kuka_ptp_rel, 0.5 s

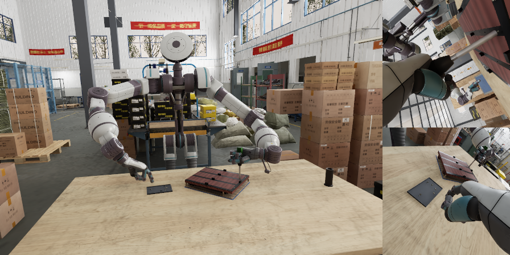R joints 87 45 -114 70 -43 60 78, 666 -289 99, 0 0 -100, -26 97 0, 0, tips 44 95 117, 40 136 149, 8 50 80. L joints 43 44 -48 65 -29 94 -12, 636 226 199, 39 -92 2, 92 39 -8, 0, tips 47 -76 128, 29 -50 82, 8 -50 81. Torso joints 568. Base. Camera 1887 -155 630, -97 13 -19, 14 99 -3

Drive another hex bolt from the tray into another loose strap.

R: PTP_REL {A1 0.10, A2 0.07, A3 -0.01, A4 0.14, A5 -0.05, A6 -0.05, A7 0.07}
L: PTP_REL {A1 -0.04, A2 -0.04, A3 0.00, A4 -0.12, A5 -0.05, A6 0.07, A7 -0.17}
L: SET_index({index_x 0.4, index_y -1.1, index_z 0.1})
